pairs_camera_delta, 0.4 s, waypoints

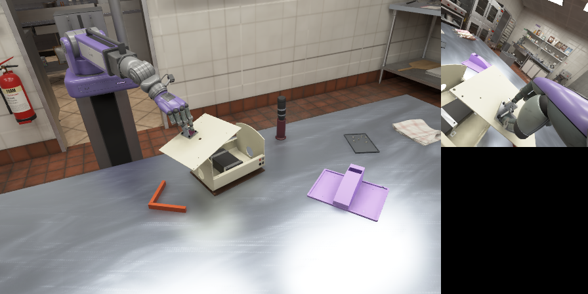R -114 -67 1014, 31 85 42, 66 13 -74, 11, tips 18 26 123, 18 72 123, 7 33 70, -8 28 64, -17 31 56. Base. Camera 711, -6 -84 -53

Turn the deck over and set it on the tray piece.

position x=+55 y=-45 z=+37 rotation rx=+1.0 ry=+7.2 rz=+2.6 grip=-11 thumb thumb_x=+3 thumb_y=+31 thumb_z=-12 index index_x=+2 index_y=-32 index_z=-10 middle middle_x=+0 middle_y=+0 middle_z=+0 ring ring_x=+0 ring_y=+0 ring_z=-1 little little_x=+0 little_y=+0 little_z=+1
